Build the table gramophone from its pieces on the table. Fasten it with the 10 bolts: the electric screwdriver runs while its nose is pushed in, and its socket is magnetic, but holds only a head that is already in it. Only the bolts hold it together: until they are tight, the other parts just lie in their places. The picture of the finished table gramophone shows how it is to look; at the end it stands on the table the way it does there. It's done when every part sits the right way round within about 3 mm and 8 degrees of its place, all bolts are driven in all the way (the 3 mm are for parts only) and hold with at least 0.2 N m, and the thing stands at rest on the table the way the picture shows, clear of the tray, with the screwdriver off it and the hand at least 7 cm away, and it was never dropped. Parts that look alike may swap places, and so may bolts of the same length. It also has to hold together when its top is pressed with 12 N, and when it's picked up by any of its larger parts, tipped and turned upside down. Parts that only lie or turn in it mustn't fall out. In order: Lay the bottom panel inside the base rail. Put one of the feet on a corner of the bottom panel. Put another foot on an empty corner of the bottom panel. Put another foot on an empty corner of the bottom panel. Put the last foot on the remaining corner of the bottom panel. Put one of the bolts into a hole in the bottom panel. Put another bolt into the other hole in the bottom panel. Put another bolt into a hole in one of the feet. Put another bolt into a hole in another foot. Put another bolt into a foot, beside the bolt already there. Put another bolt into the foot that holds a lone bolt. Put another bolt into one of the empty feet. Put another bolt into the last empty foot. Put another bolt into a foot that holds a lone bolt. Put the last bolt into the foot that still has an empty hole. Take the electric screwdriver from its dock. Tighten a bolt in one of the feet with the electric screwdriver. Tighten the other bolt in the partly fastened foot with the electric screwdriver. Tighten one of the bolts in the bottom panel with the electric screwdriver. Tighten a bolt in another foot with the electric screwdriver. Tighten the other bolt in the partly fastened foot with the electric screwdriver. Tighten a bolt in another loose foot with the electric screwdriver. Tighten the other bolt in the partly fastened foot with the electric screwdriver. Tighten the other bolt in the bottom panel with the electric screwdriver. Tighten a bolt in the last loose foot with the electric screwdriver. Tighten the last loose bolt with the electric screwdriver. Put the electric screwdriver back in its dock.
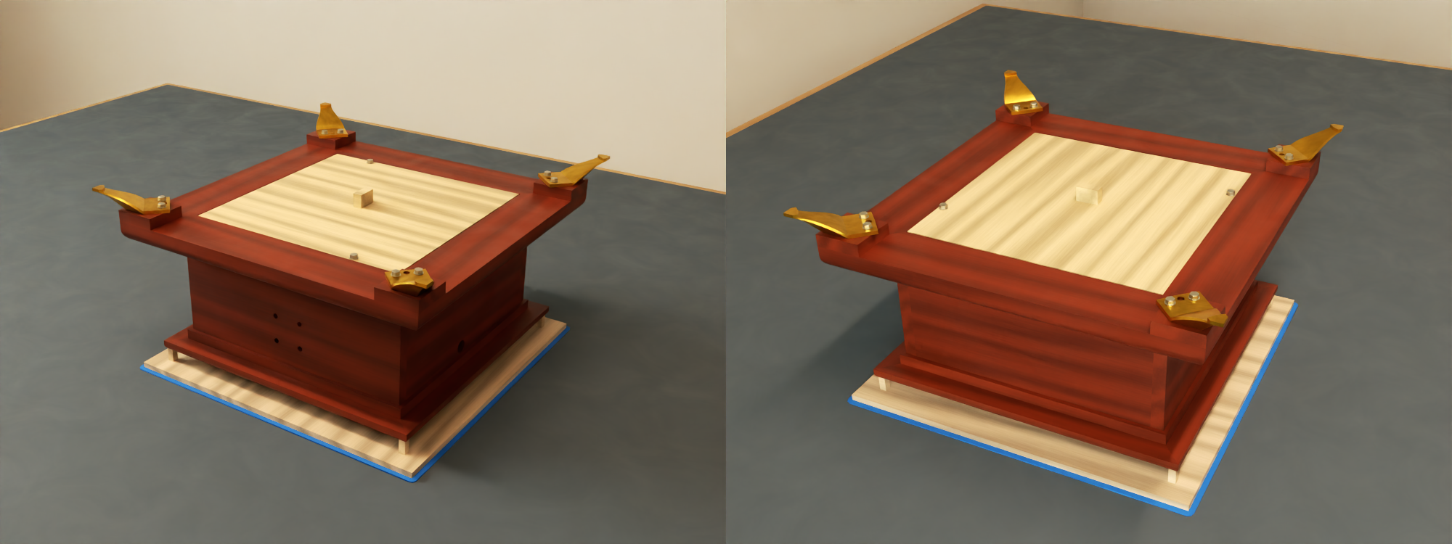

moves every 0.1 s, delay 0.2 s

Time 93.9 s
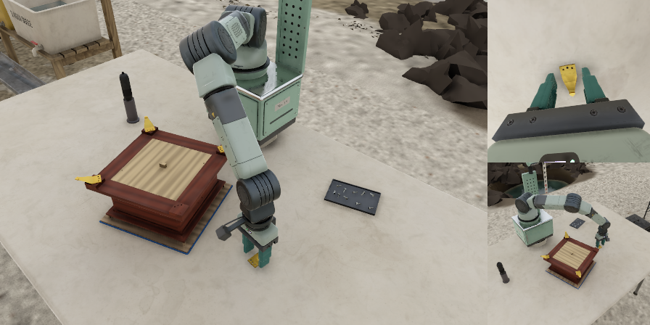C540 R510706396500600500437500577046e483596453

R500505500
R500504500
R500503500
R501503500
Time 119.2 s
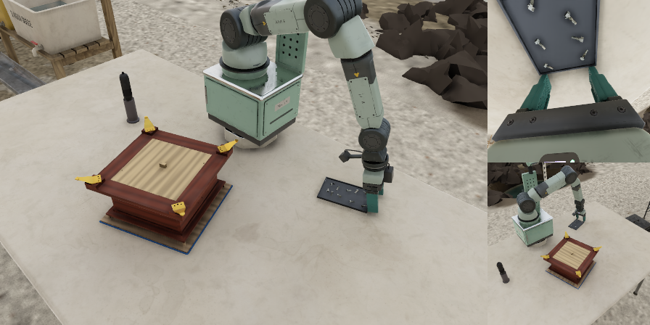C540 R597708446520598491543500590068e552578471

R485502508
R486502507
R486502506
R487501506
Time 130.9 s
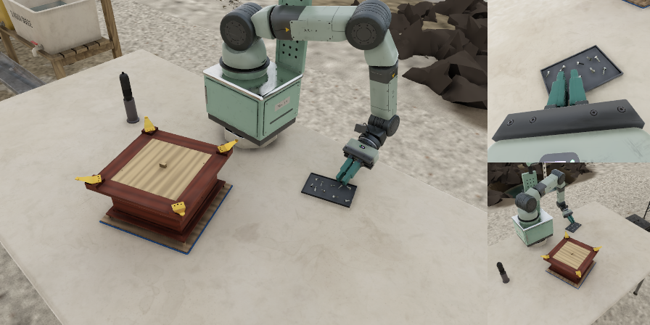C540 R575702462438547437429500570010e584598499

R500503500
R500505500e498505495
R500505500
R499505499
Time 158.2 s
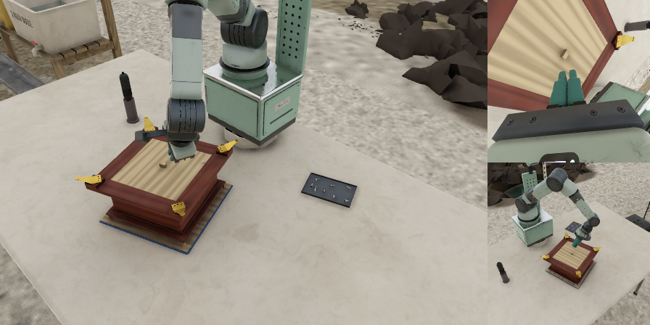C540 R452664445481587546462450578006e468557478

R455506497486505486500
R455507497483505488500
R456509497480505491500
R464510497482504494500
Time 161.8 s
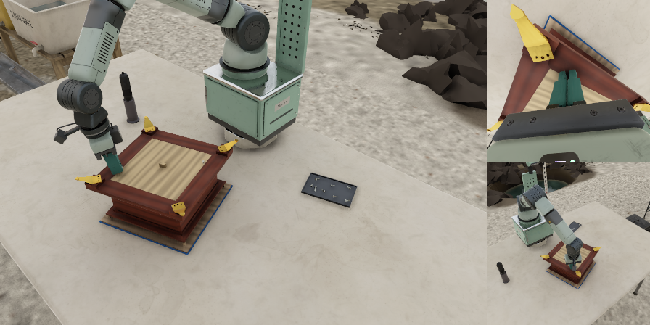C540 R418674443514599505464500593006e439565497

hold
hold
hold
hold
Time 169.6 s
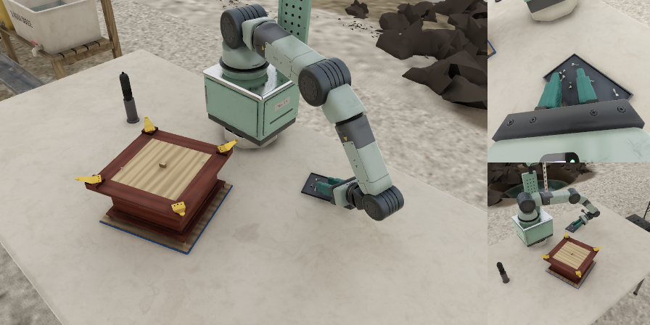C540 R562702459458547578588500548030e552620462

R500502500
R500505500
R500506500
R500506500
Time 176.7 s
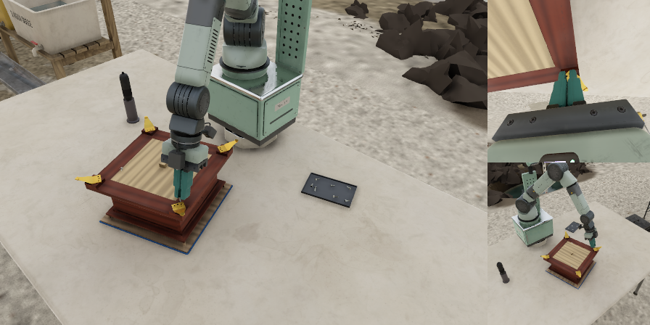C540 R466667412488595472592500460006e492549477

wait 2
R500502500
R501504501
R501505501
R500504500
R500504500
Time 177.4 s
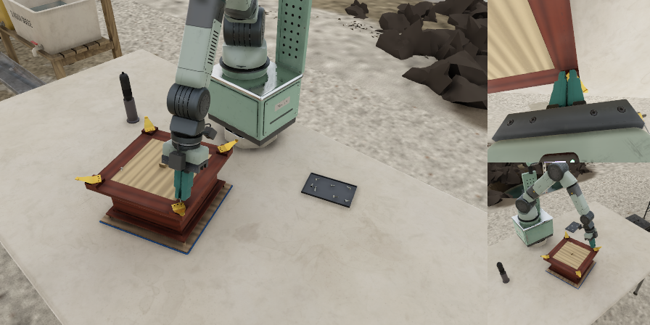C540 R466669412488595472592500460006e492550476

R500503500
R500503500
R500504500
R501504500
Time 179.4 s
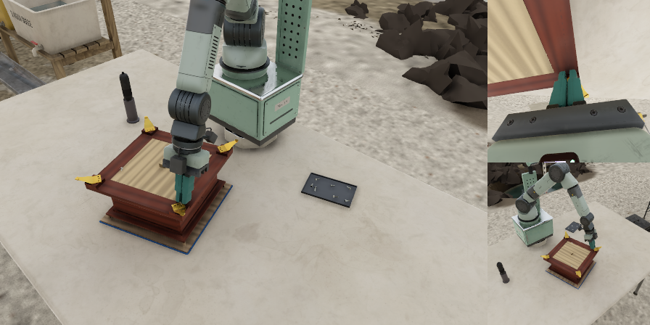C540 R466671412488595472592500460006e491551475

hold
hold
hold
hold
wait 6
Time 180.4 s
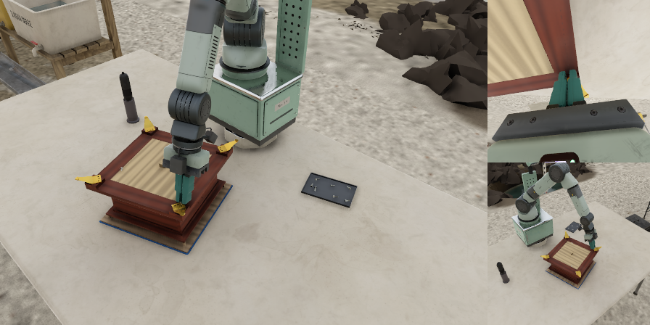C540 R466671412488595472592500460006e491551475

hold
hold
hold
hold
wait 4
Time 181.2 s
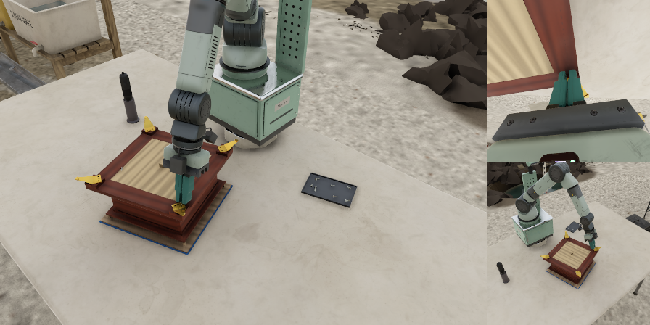C540 R466671412488595472592500460006e491551475

hold
hold
hold
hold
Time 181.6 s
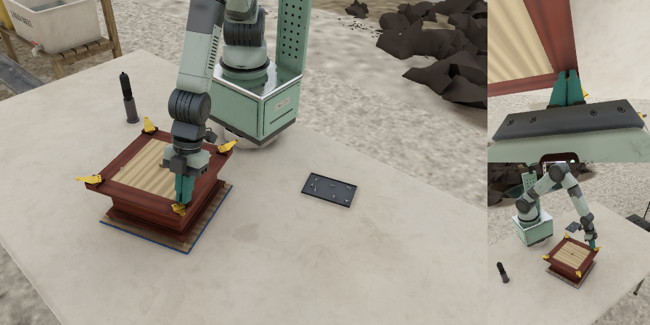C540 R466671412488595472592500460006e491551475

hold
hold
hold
hold
hold
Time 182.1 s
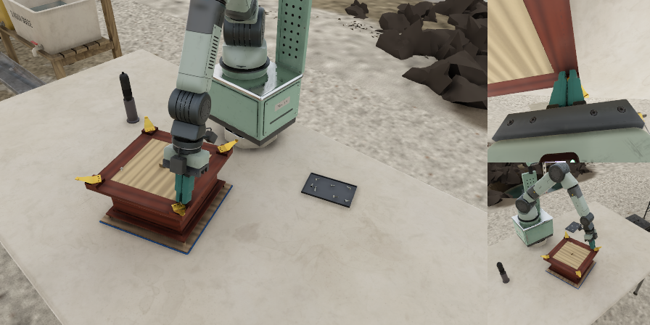C540 R466671412488595472592500460006e491551475

hold
hold
hold
hold
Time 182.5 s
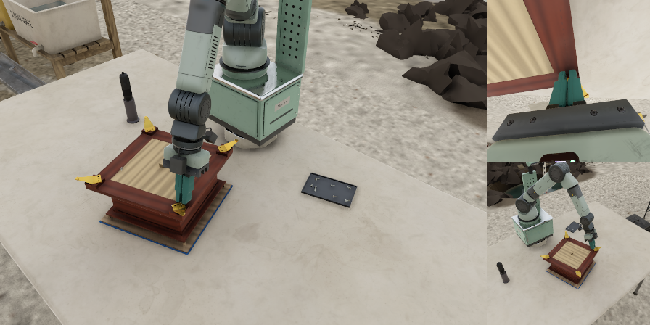C540 R466671412488595472592500460006e491551475

hold
hold
hold
hold
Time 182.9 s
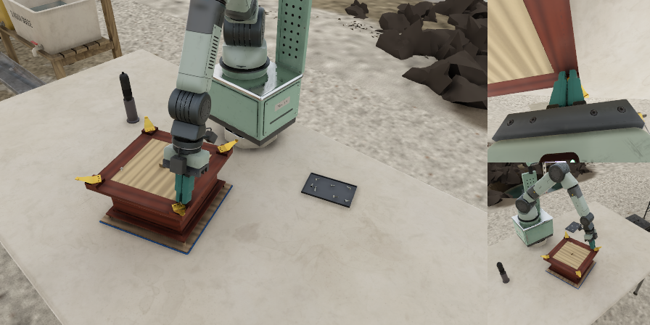C540 R466671412488595472592500460006e491551475

hold
hold
hold
hold
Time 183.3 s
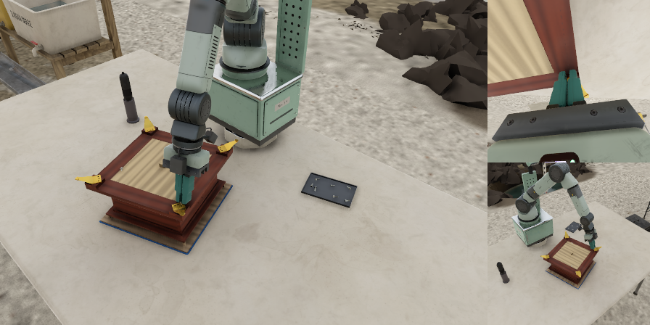C540 R466671412488595472592500460006e491551475

hold
hold
hold
hold
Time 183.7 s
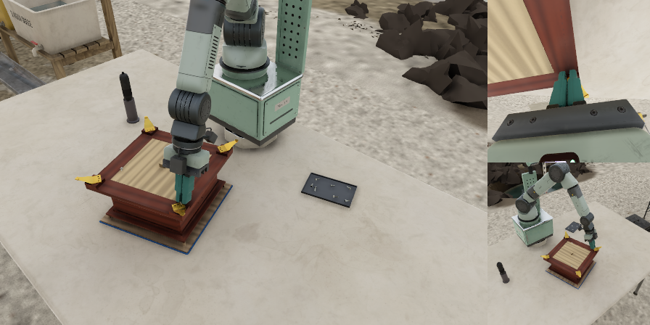C540 R466671412488595472592500460006e491551475

hold
hold
hold
hold
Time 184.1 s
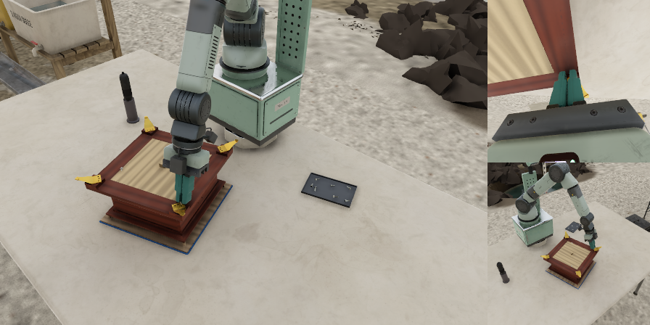C540 R466671412488595472592500460006e491551475

hold
hold
hold
R500500500500500500514
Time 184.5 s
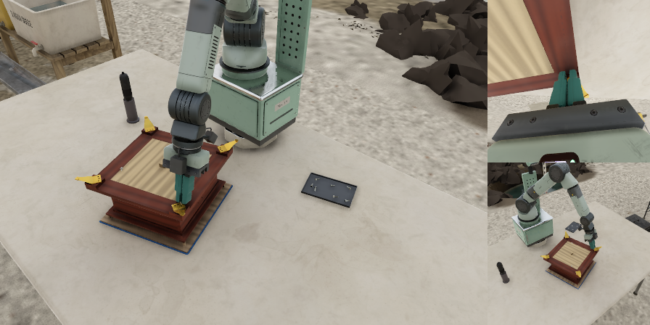C540 R466671412488595472592500460006e491551475

R500500500500500500505
hold
hold
R500500500
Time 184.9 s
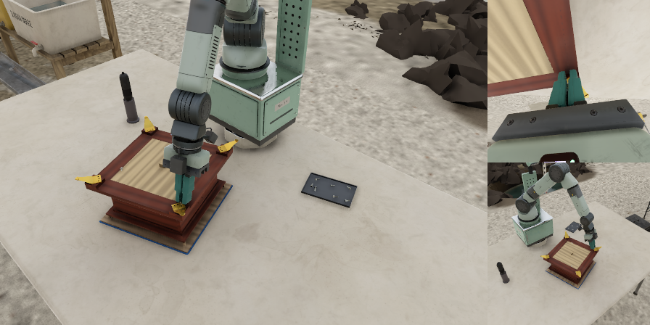C540 R466671412488595472592500460011e492551475

R500499500
R500497500
R500494501
R501491501500500499519
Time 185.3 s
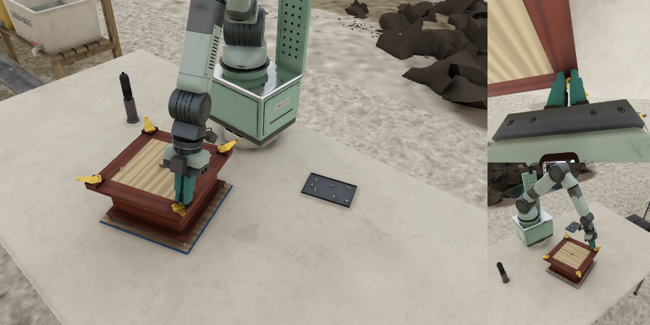C540 R466671412488595472592500460011e492551475

R509491506507502494500e503497503
R519494514517506487500
R528497520523508484500
R533499524525508483500
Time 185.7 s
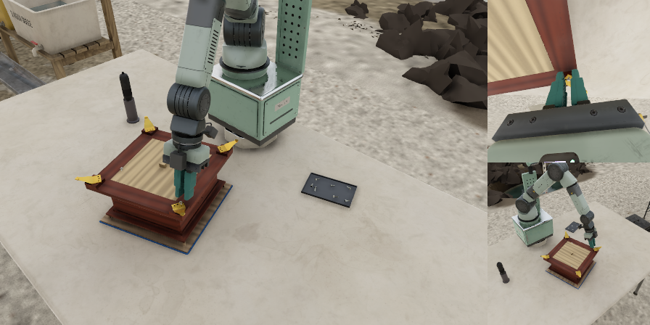C540 R469668414493598480591498458028e492550476

R537499527526508483500
R538498528525508484500
R541498529525508485500
R542500530524508486500
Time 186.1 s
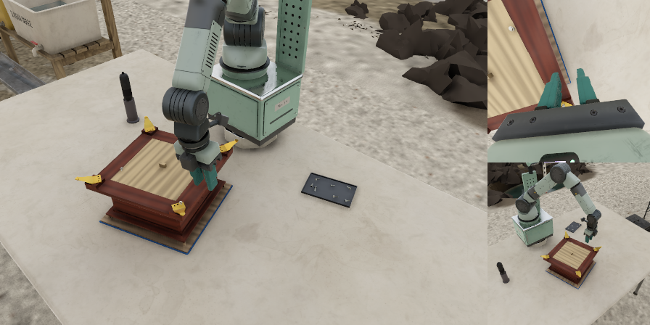C540 R483667424517597516583494445030e492555472

R544502531522509487500
R544502529520509488500
R545503528518508488500
R546505527516508490500
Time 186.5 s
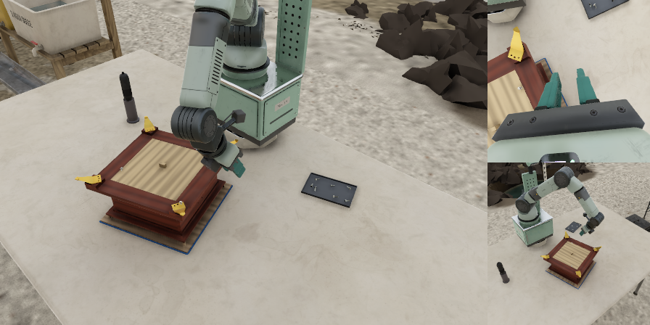C540 R502667438539582543575499434030e492561467

R545506526514509491500
R545508528512509492500
R544511527509509493500
R544514524506510494500e506508494
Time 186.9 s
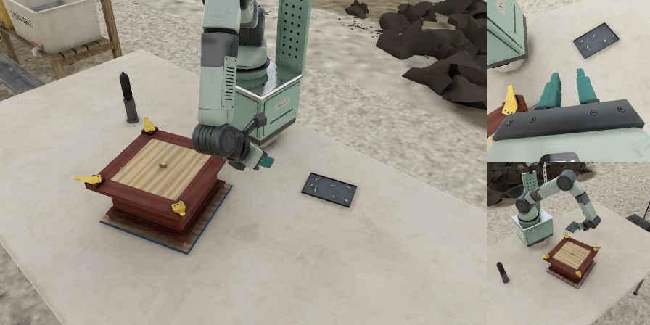C540 R522669450556563554566505425030e494565464

R544518523504510494500
R541522523502510495500
R539527522500512495500
R537531521499512496500
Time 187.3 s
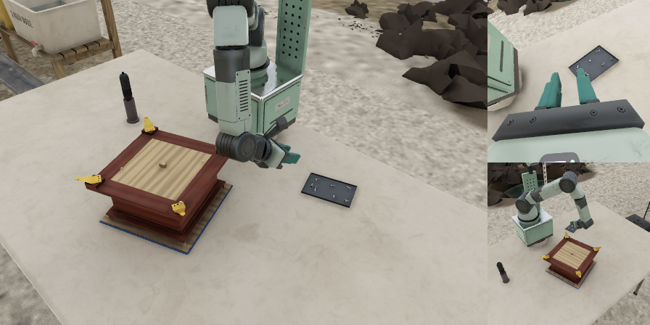C540 R541676460569553550556506417030e495570460

R532535517498512496500
R528539513498512496500e487543484
R520537508498509497500
R511532505498505499500
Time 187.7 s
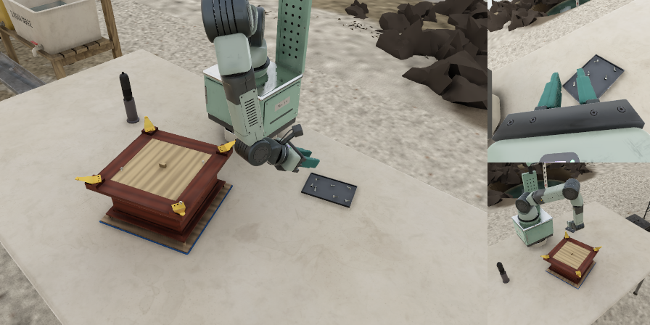C540 R556690469580548536540502409030e491585454

R503522501499502500500
R501511500
R500505500
R500502500
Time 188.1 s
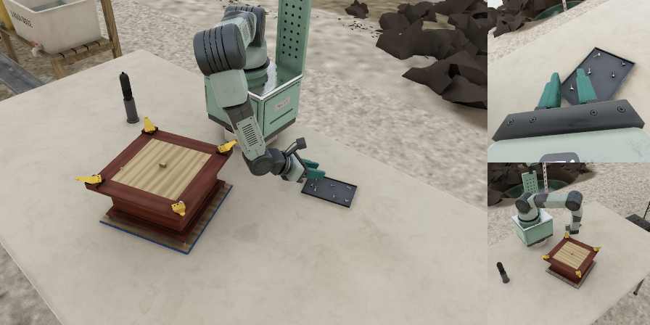C540 R560702471583547531534501406030e489596451

hold
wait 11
R500500500500500500480
hold
hold
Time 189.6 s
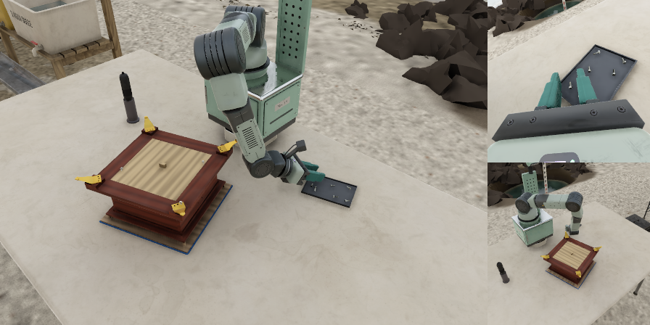C540 R561703471583547531535500406030e489596451

hold
hold
R500501500
R500502500
R500504500
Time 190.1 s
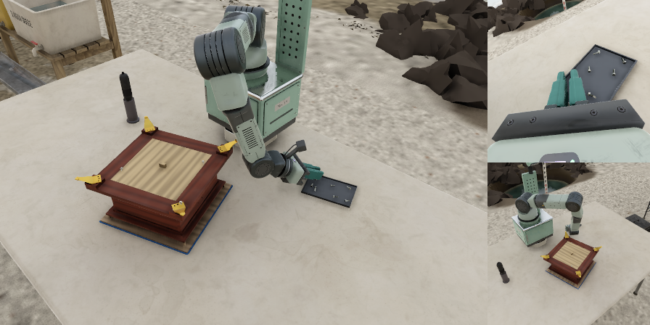C540 R561703471583547531535500406010e489596451

R500505500
R500505500
R500504500
R500504500
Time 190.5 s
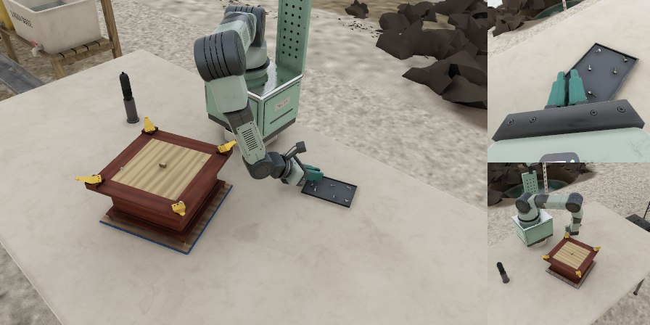C540 R561705471583547531535500406010e489598451

R500503500
R500503501
hold
R500500500
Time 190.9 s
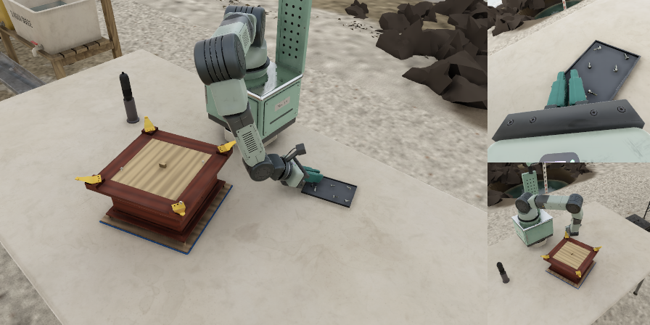C540 R561706471583547531535500406010e489600451

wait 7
R500501500500500500490
hold
hold
hold
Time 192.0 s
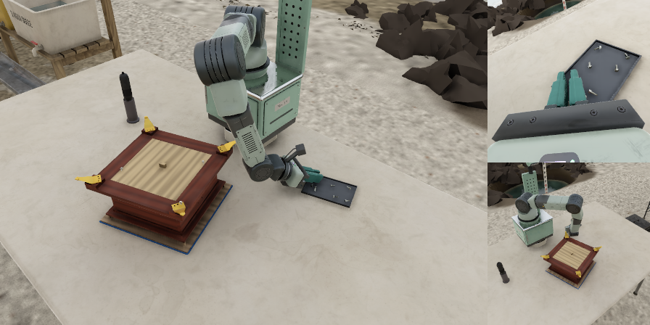C540 R561706471583547531535500406006e489600451

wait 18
R500500500
R500497500
R500491501
R499483500
R497468498502501502500
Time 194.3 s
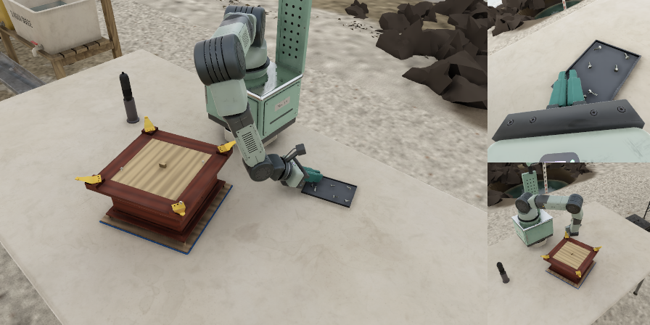C540 R561705471583547531535500406006e489598451

R494456497504502505500
R489453497507504510500
R483455497510506513500
R478458496511507516500
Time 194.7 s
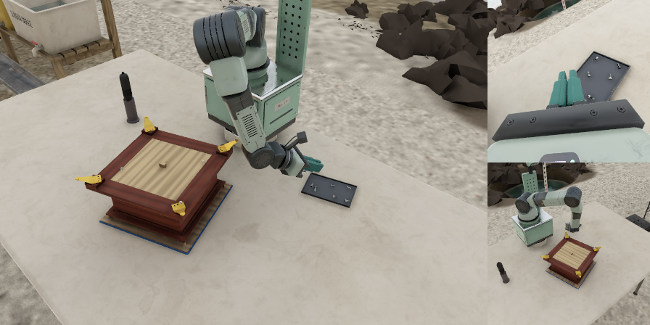C540 R559690470581551530532506405006e491578457

R474462495512508517500
R470466494512510519500
R467470494512511520500
R465475494512512521500
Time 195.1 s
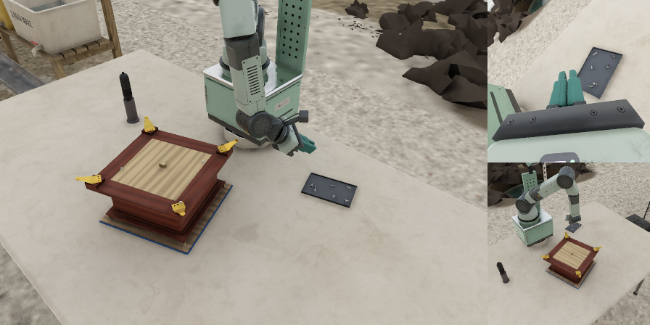C540 R548672468570564531516528405006e499553472

R462480495512513522500
R461483494511514523500
R459486493510515524500
R458490492509516524500
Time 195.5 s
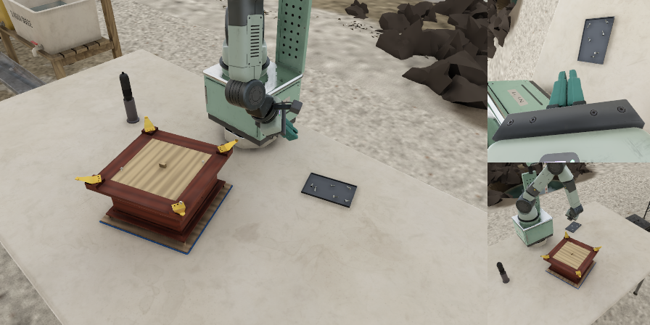C540 R533661466553579531486544411006e505541485

R457494491507518524500
R457498493506518524500
R457502494505519525500
R458506493504519525500
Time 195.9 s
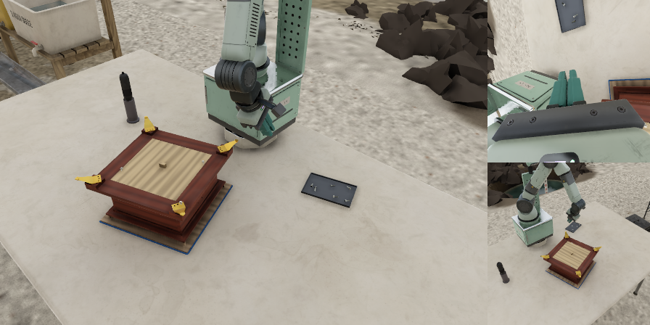C540 R515657463531590530449543425006e510538491

R459509493503519525500e521509490
R462513493501519525500
R467516493499518524500
R475518495499515519500
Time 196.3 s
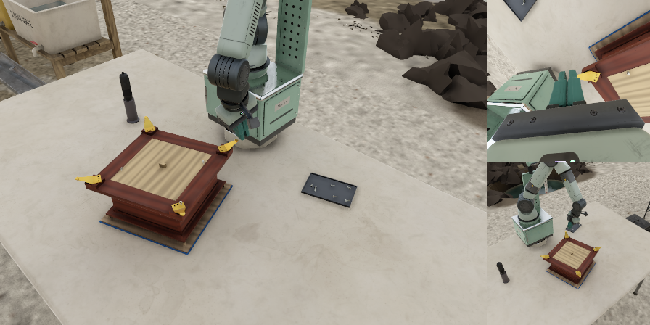C540 R497660460506595530418522447006e517541488

R483518497499510512500
R491514498499504506500
R498507499
R500503500
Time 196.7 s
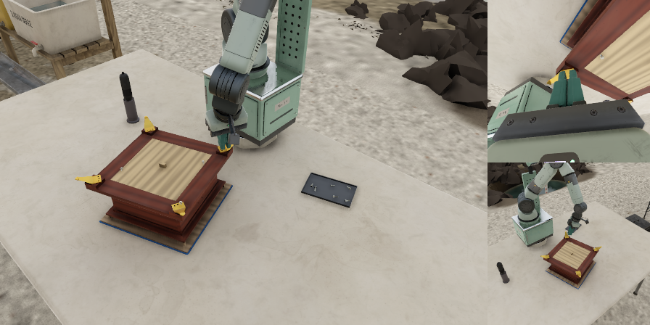C540 R488667458490595529407501463006e523547482

hold
hold
hold
hold
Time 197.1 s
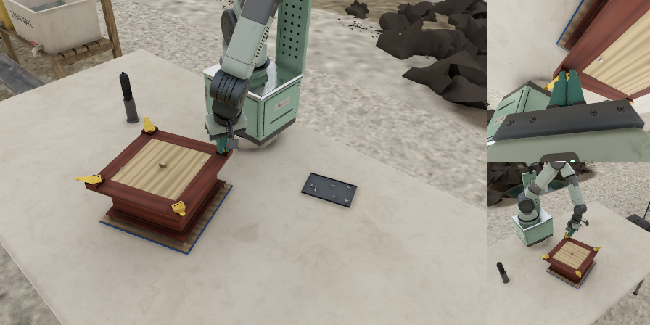C540 R488668458489595528407500463006e524547481

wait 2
R500501500
R501503500
R501505501
R500504501
R500503500
R500503500
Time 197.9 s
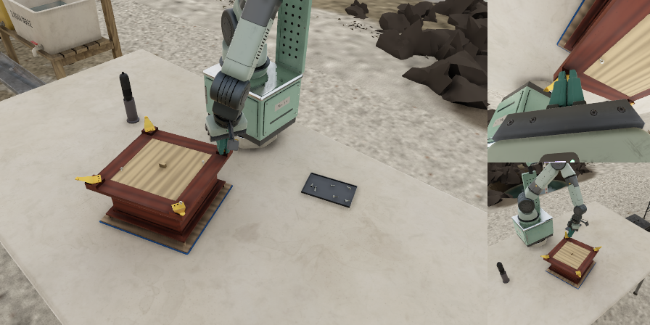C540 R488670458489595528407500463006e524548480

R500503500
R500503500
R501503499
R500502500
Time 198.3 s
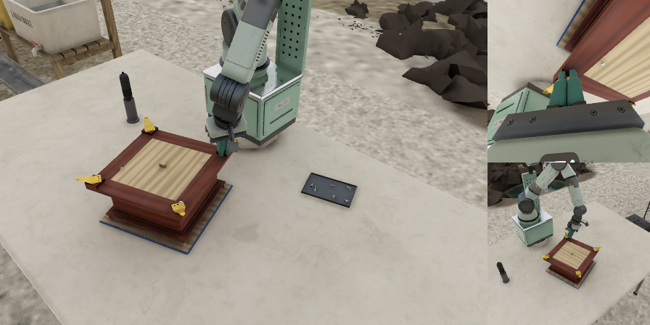C540 R488671458489595529407500463006e524549480

hold
hold
hold
hold
